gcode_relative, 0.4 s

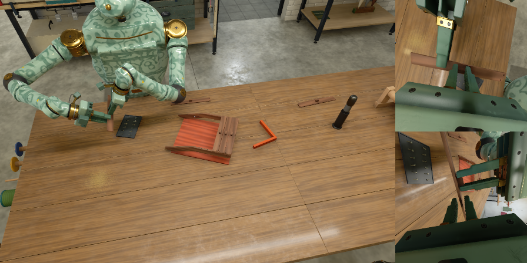R 474 -124 190, 0 87 -50, 0 50 87, 17. L 431 -105 198, 0 -50 -87, -100 -1 1, 17. Base. Camera 1341 106 1068, -63 12 -77, 19 98 0

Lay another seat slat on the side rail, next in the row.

T1 G91 G1 X0.7 Y-48.5 Z17.7 A-7.9 B-0.4 C-0.1 S16.8
T2 G91 G1 X11.9 Y58.0 Z-8.3 A3.8 B7.2 C13.7 S0.0
